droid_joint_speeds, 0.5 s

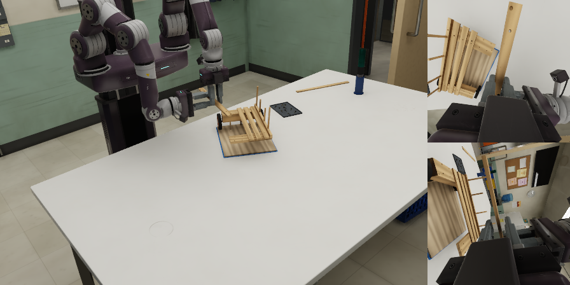R joints -18 39 68 73 -55 -90 -90, 387 109 220, 29 96 0, 0 0 100, 28. L joints -13 24 29 94 1 33 -4, 441 99 229, 0 -1 -100, -29 -96 1, 18. Torso joints 785. Base. Camera 1560 -728 794, -72 51 -47, 61 79 -8

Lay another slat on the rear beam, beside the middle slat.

[0.00, 0.00, 0.00, 0.00, 0.00, 0.00, 0.00, 0.83, 0.00, 0.00, 0.00, 0.00, 0.00, 0.00, 0.00, 0.85, 0.000, 0.000, 0.000, 0.000]
